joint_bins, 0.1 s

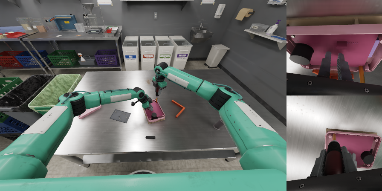R joints 72 24 -75 73 -108 92 106, 701 -139 164, 0 1 -100, -87 -50 0, 30. L joints 71 13 -97 73 93 -48 -36, 622 -88 55, 0 -50 -87, 100 0 0, 14. Torso joints 674. Base. Camera 136 -3 707, 70 -2 -72, -3 -100 0

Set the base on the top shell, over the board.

128 128 128 128 128 128 128 22 128 128 128 128 128 128 128 33 128 128 128 128
